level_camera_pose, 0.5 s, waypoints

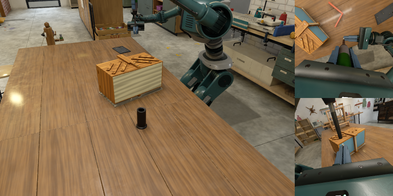R -73 370 1372, 1 13 -99, -100 0 -1, 2. L -74 220 1362, 0 100 0, 24 0 97, 31. Base. Camera 1373, 0 53 85, 100 0 0
R482593593501513401400500499002 L481555591500600500524500597031 B500500500

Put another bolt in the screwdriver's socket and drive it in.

R482593593502514401400501498000 L482558591500600500523500597001
